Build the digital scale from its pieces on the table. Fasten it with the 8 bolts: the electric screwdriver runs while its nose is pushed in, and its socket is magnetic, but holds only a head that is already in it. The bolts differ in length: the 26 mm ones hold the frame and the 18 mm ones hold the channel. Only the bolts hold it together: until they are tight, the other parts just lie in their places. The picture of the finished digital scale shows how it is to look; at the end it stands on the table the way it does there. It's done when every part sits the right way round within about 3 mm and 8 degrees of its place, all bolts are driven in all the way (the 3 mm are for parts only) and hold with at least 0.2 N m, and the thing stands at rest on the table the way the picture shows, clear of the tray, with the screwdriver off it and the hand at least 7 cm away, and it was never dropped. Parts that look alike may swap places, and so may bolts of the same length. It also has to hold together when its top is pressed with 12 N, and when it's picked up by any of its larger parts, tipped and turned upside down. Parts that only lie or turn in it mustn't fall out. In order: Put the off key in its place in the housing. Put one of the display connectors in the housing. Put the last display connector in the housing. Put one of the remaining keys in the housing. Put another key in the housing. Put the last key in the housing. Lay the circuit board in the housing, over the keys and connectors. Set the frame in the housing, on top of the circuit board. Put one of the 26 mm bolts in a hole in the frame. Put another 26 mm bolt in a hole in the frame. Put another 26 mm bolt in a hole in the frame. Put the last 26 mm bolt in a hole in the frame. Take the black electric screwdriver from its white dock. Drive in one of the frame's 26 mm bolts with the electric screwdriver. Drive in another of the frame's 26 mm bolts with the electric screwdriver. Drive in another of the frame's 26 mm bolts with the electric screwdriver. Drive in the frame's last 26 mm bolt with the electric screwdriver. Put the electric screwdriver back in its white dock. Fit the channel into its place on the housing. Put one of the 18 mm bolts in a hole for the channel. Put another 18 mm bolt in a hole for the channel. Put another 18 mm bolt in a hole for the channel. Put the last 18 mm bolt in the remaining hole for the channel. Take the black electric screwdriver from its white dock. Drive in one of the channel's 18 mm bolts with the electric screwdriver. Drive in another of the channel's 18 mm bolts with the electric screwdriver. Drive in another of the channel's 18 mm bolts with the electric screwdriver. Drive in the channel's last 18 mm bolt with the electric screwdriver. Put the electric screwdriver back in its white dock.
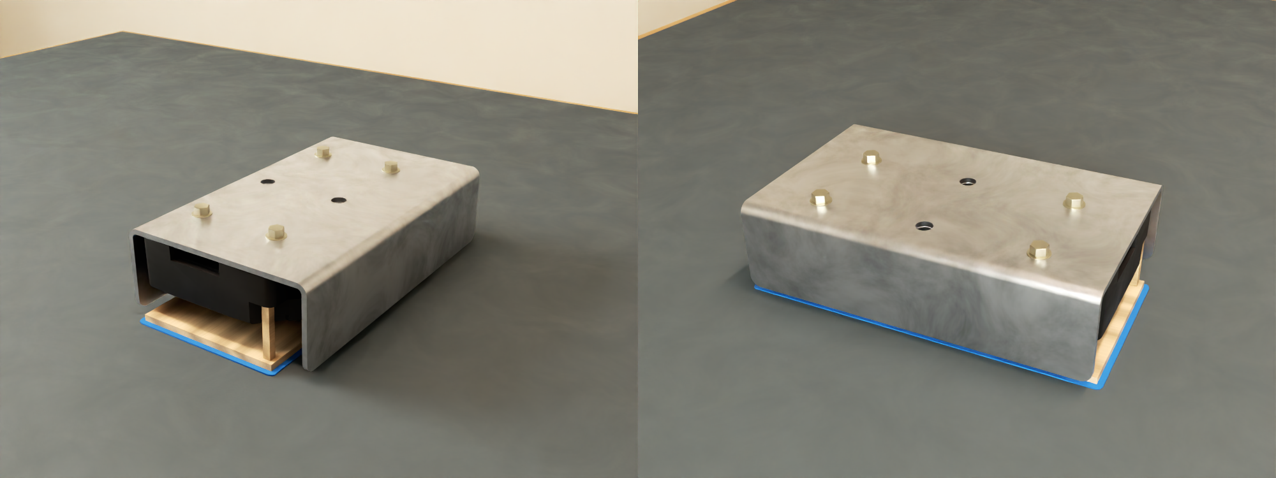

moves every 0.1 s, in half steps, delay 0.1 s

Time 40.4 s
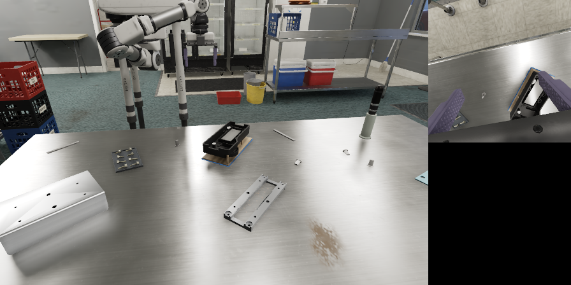C528 R485559532500600500599500512110e406532503

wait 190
R500494500
R500482500e500482500
R500466500e500464500
R500452500e499450498
R500444500e500444500
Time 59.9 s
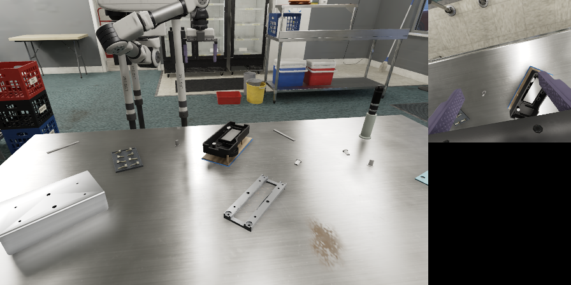C528 R485553532500600500599500512110e406526504

R500438500e500436500
R500436500e499434498
R500440500e500438496
R500450500e501446493
R500462500e500458491
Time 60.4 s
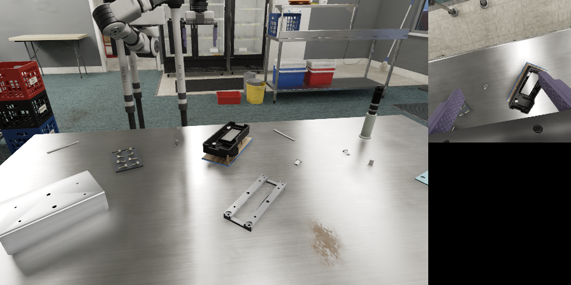C528 R485537532499600500599501512110e405511505

R500478500e500474491
hold
hold
hold
hold
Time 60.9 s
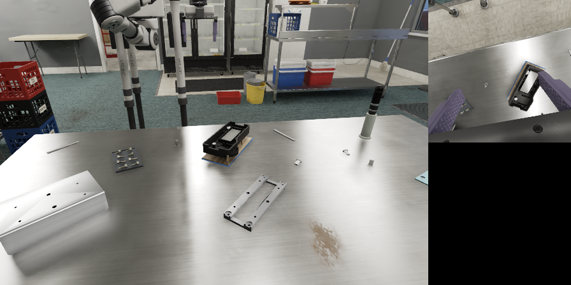C528 R485535532500600500599500512110e406507503

hold
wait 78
R501502502
R504502507504500498500
R506504515509498495500e496506497
R510508524515498494500e495508498
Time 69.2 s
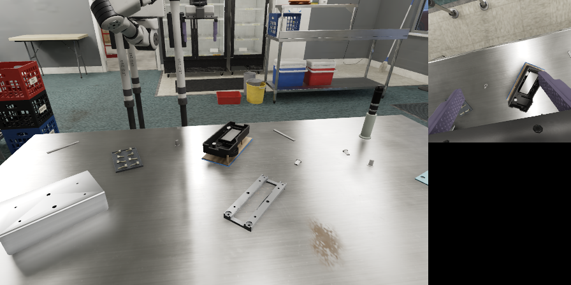C528 R486535534501600503599499512110e405508503

R513510534520498492500e495510496
R518508543526498489500e495516496
R520506551531498486500e493518495
R521504559536498486500e493524495
R525496566542498485500e492526493
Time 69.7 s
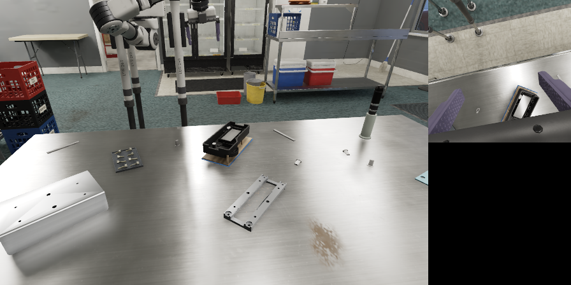C528 R490537545510596527598486512110e404512502

R526488572547500482500e492530493
R528476576552504480500e487532493
R531464576557506479500e487534493
R533450573561508479500e488536495
R534436566564512480500e488538495
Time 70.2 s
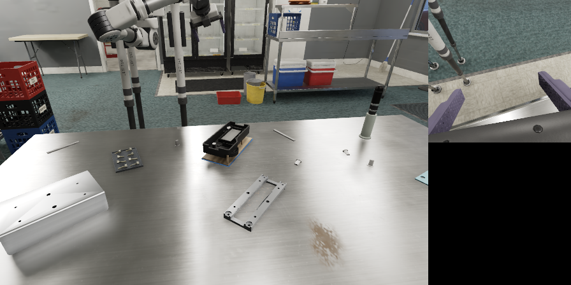C528 R498530565526571566594467498110e401519501

R538422555569516480500e487540496
R542412537571522481500e485536497
R547406516573526485500e484536499
R551402494572532487500e484534499
R557406466571536490500e484536499
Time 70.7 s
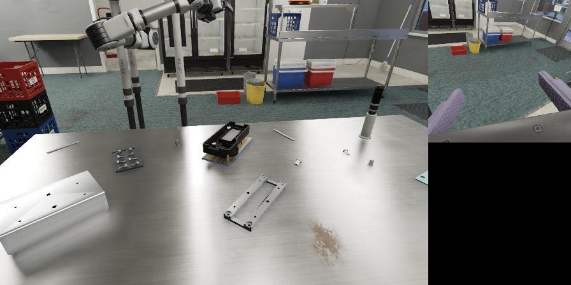C528 R509508572549517585584467457110e398528500

R561410439571542493500e482528500
R564432415570548500500e481530503
R565452392568552505500e481528503
R562480371565556512500e481528503
R556508360562558520500
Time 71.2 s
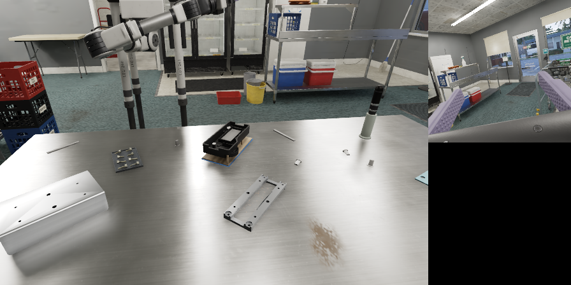C528 R525492549581474553556507417110e394534500

R547542356559558528500
R537578355556556534500e482526505
R523604362553556542500e484528504
R508634376551552550500e485526506
R489648396546546555500e483518507
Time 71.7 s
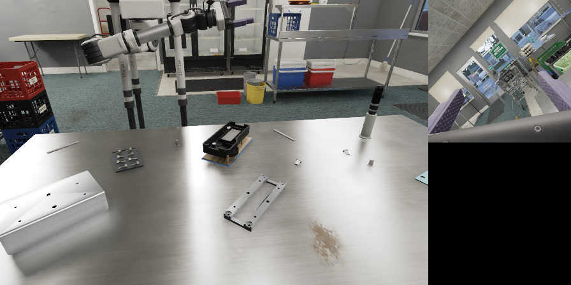C528 R533513514600492497502559419110e389541502

R470664421543540561500e483520507
R452676442541536566500e485520506
R436672463538530568500e485512506
R419666483533522568500e485510506
R405652495528514571500e485504506
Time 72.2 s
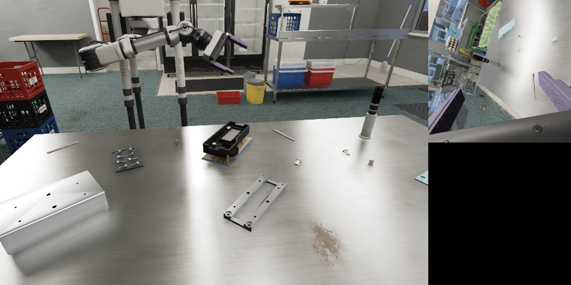C528 R520556500582552476444566450110e384546504

R391638498523506574500e485498506
R380614495518498574500e483486507
R371594486513490572500e480478506
R373564473509482565500
R387540464506478555500
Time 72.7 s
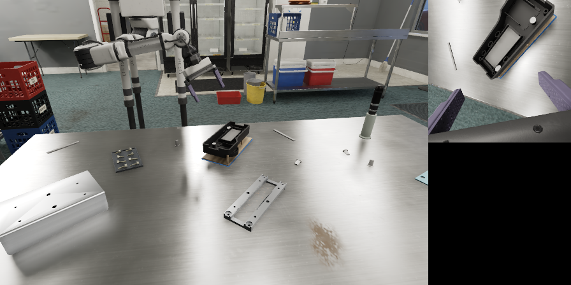C528 R489584498536593488416527454110e379543506

R405516461505478545500
R420504463504480534500
R431496463505482527500e489466506
R442492467505482522500
R452492473505484518500e493470504
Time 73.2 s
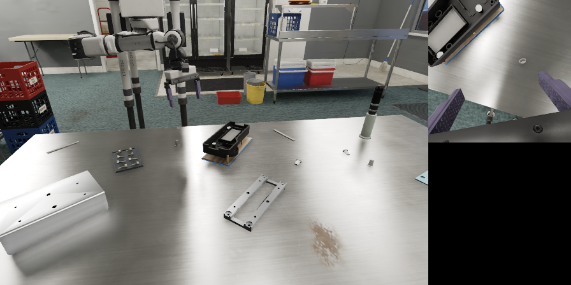C528 R469586489509600497421505439110e375535507

R462494479505488513500
R468492483503490510500
R476494488502492508500e496484505
R484494490
R493496495501498502500
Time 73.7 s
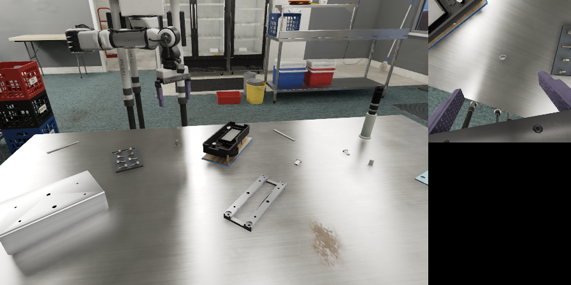C528 R461584485501600500426500433110e374531508

hold
hold
hold
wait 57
R500508500496500497460
R497526499485500488460
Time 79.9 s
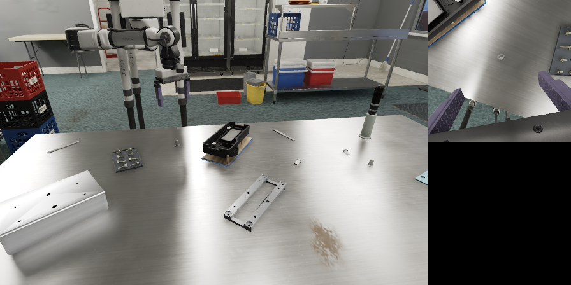C528 R461584485501600499426500433110e373531508

R497546499474500475460
R499562498465500467500e426556545
R502568499461500464460
R501570502458500463460
R499568503458500463460
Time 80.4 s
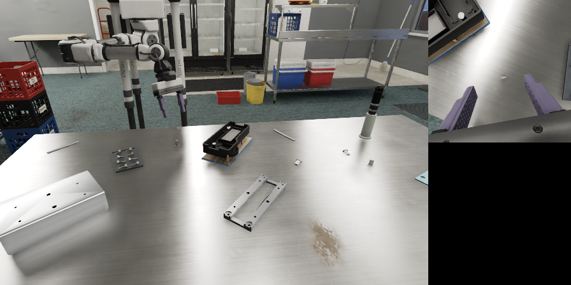C528 R461600484527591470426500433056e356546520

R498570501460500462500
R497570499460500462500
R499570498462500466500
R500564500467500472500e480612614
R499554503479500482500
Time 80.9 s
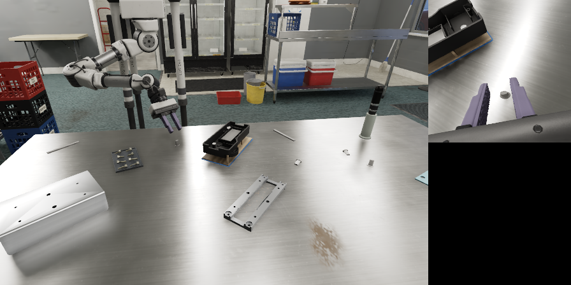C528 R461617484552564443426500433030e345575545

R499540503488500490500
R497524499
hold
hold
hold
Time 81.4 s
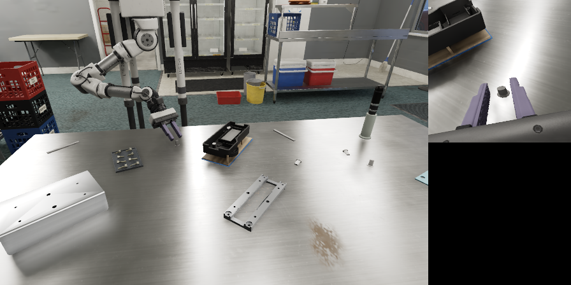C528 R460623485554559440426500433030e345581552

hold
R500500500
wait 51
R500510500500502500500
R501522497
R501528497500502500500
R500524500500502500500
R500516500
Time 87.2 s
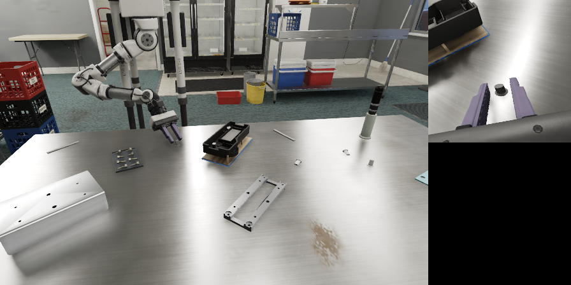C528 R460627484553559439425500434030e346584554

R500512500500502500481
hold
hold
hold
hold
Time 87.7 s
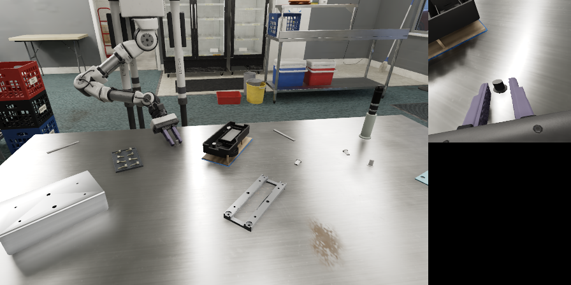C528 R460629484553559439424500435014e346585554

hold
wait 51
R499498498503500501500
R499486494511504499500e500486482
R498472488523506497500
R497472481540512495500e503450440
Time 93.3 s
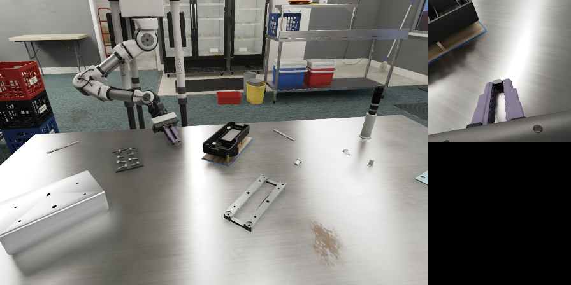C528 R460626483552563443423506437013e346582550

R498482474554516495500
R500492470561520495500e521446424
R500494469562522497500
R500496470561522500500
R499498471560524503500
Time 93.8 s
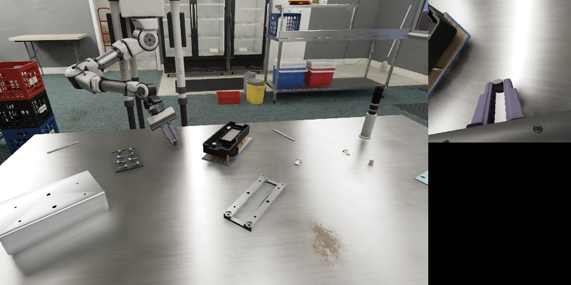C528 R460623476546584473414535462013e352569532

R499500471561526504500
R499500471560526507500
R499500471559526510500
R500500473557526513500
R501502475556526516500
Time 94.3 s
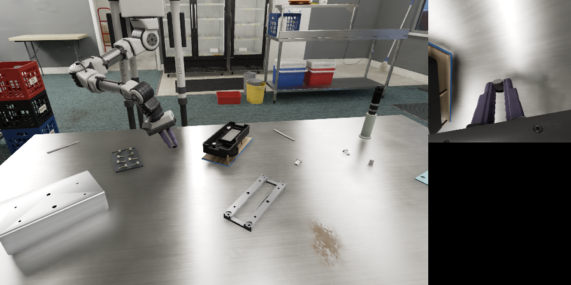C528 R460623468538592511407538504013e366564517

R501504475555528519500
R500510473554528522500e589486449
R500514473552524522500
R501518479542518521500
R502520486529514517500
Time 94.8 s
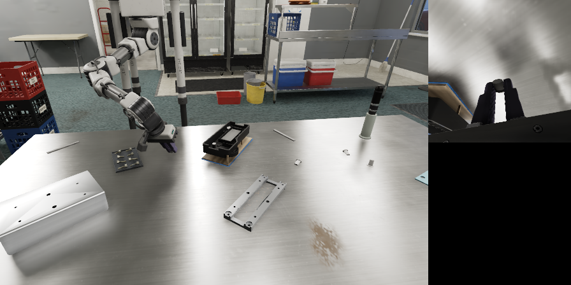C528 R460626462528584546408511537013e389562505

R500518491516508510500
R497514495507504505500
R498512496
R499508498500500500520
R500506500500500500500
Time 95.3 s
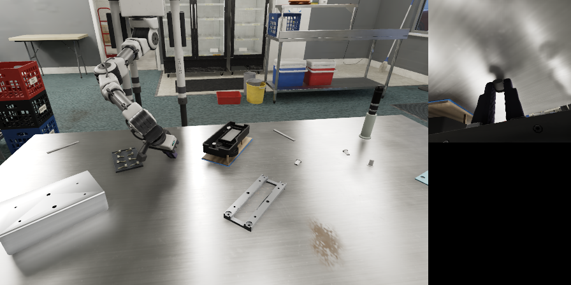C528 R460629460526582551409503541013e395563504

R500502500
hold
hold
hold
hold
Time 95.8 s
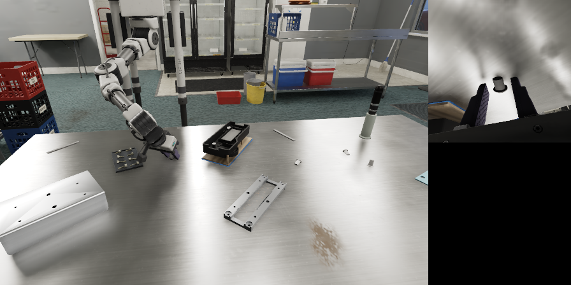C528 R460629460526582551409503541033e396563504

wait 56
R500498500495500503500
R500492500482500509500
R500488500468502517500e454468502
R500490500458502519500
R500496500453502522500
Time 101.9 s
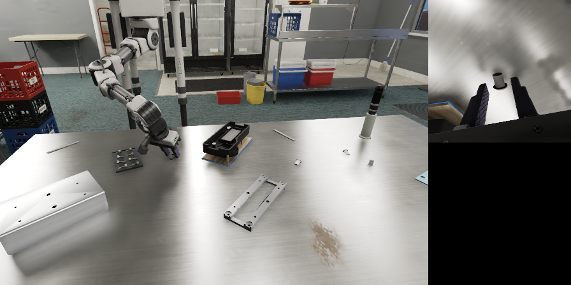C528 R460628460517593534409502541033e388558504

R500498500452502525500
R500498500452502525500e481452498
R500496500452500525500
R498496501451500523500
R500498500451502523500
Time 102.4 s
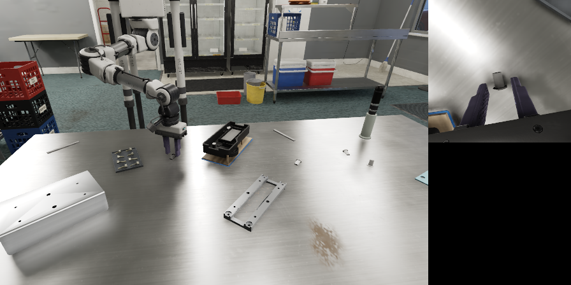C528 R460627460496599491409500542033e383547504

R500500500452502525500
R501500502452502525500
R500500500451502523500
R500500500451502523500e553488484
R500500500451502523500
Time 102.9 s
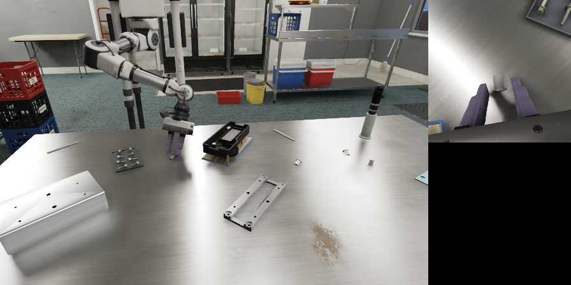C528 R459627461475583450410499544033e392542501

R503502501451500523500
R503502501456500520500
R501506502470500516500
R498506501482502509500
R498508501
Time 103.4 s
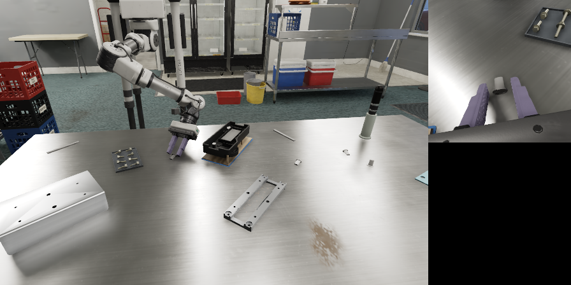C528 R459628461464559427410500544033e405545498

R500506500498500501486
hold
hold
R500500500
hold
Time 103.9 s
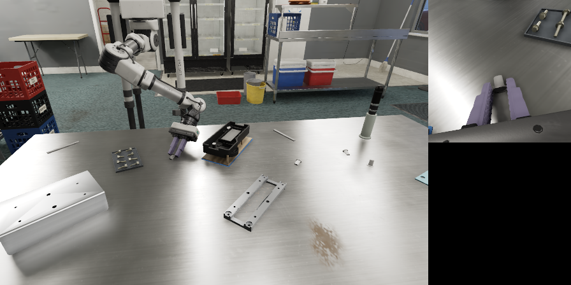C528 R460629461464558427410500544021e405546498

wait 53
R503490501501502497500
R506470503500504491500
R515446508501508479500
R529428517504516460500
R543420523506526447500
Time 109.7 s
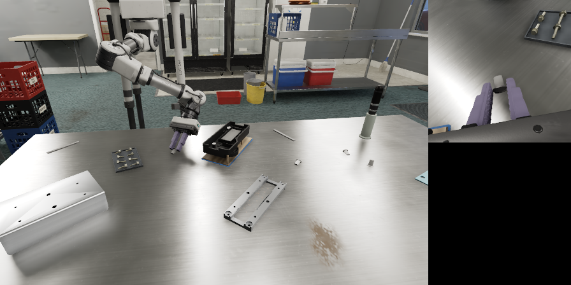C528 R463619463469564430414513550021e400542499

R553420524509532439500e465500507
R564430528511534438500
R570444531512536440500
R577460535514538441500
R582476536518538443500
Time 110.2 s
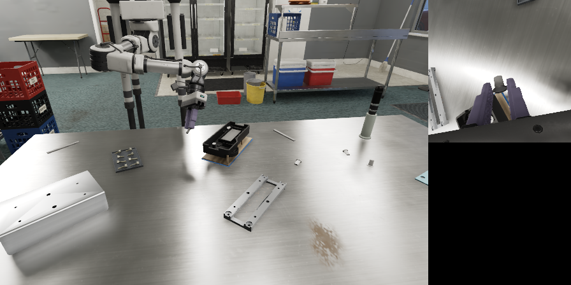C528 R480603470489582444451544575021e396548500

R588486540521540444500e532554501
R594494542523542445500
R597498544524542447500
R596502545528544449500
R596504545530544453500e551558512
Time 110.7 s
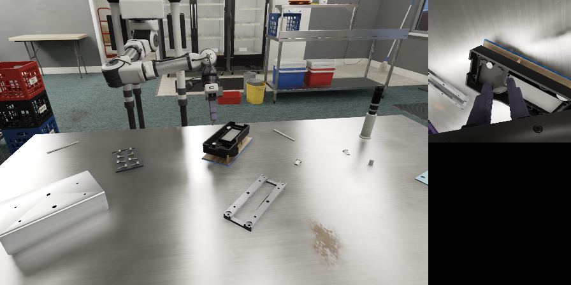C528 R504600481514592463505537593021e407564501

R596510545533544456500
R593516544534542457500
R586526541535542459500
R571532533530536466500e532554526
R548536523520522478500
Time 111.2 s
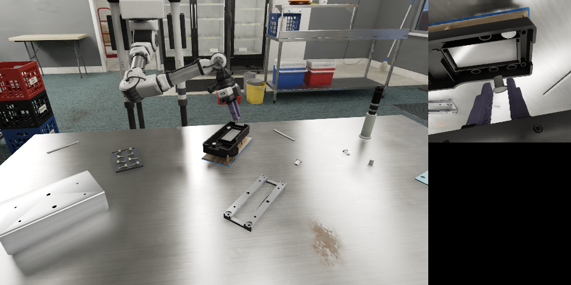C528 R526606492536591481547499588021e419579507

R523528510511510490500
R509516504504504495500
hold
hold
hold
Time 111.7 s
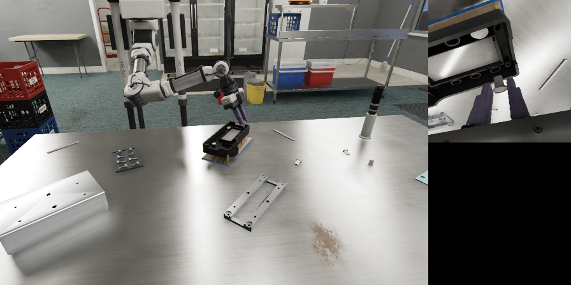C528 R530609494540590484551493586021e420583509

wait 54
R499502498
R501506497501502502500
R501510497501504502500
R502512499
R500512500
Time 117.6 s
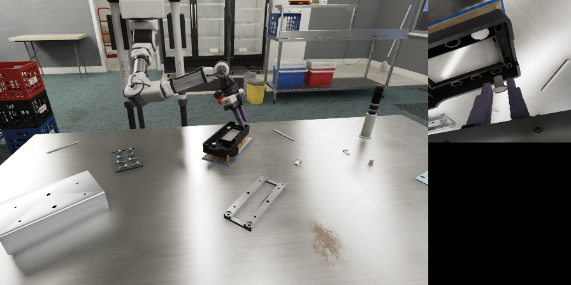C528 R530611493539591484553493585021e421583509

R500508500
R500508500
R500510500
R500510500
R500506500
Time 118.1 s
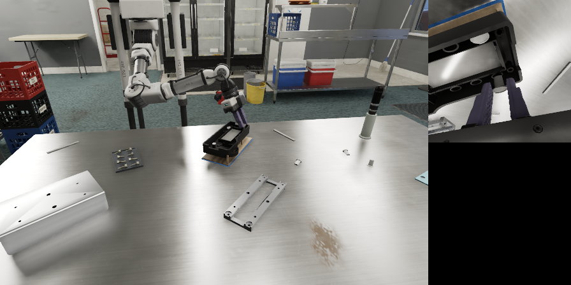C528 R530613493539591483553493585021e420584510

R500504500
hold
R500502500
hold
R500502500
hold
R500504500
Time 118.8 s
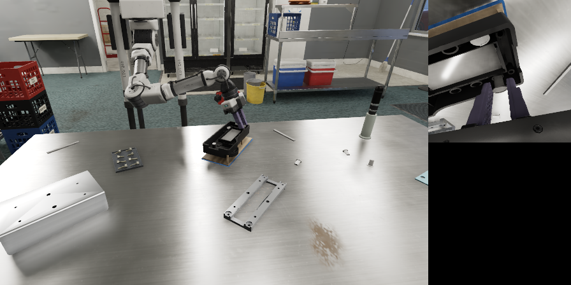C528 R530614493539591483553493585021e420585510

R500506500
R500510500
R500512500
R500510500
R500506500
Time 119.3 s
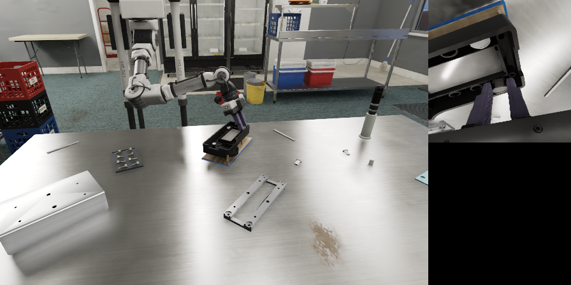C528 R530616493539591484553493585021e420586511

hold
hold
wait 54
R500500500498500501506
hold
R501500502500500500500
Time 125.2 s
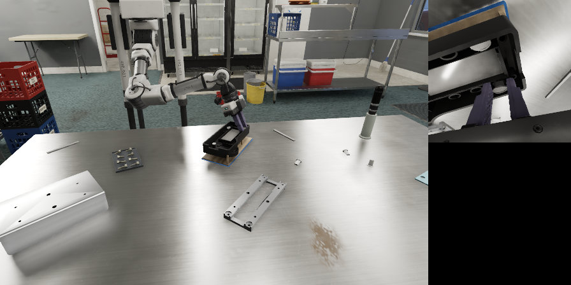C528 R530617493539591483553494585021e420586511

hold
R500500500
hold
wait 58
R500500500505498513500
R497500499512494532500
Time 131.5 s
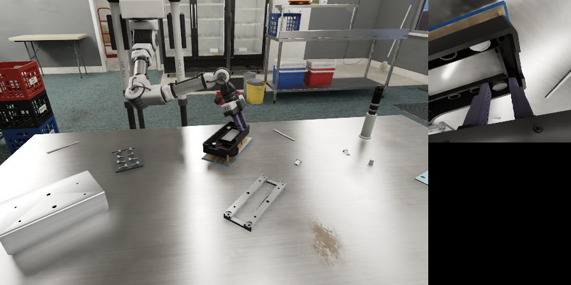C528 R530617493536592484553494585027e421585510

R498500501517492545500
R498500501519490549500
R499500503515492542500
R499502503510494528500e553462497
R501504502506498515500
